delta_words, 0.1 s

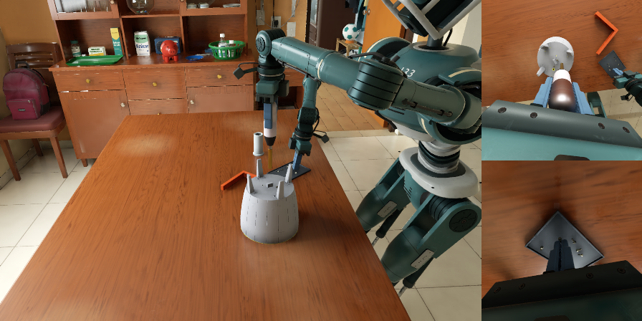R 197 694 1212, -16 99 -2, 12 0 -99, 2. L 72 377 911, 1 100 1, 35 -1 94, 36. Base. Camera 716, -1 48 88, 100 3 0

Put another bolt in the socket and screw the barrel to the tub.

R left 2 up 23 near 8 cw 4 tipright 1 close 2 L right 1 up 2 tipaway 0 close 36
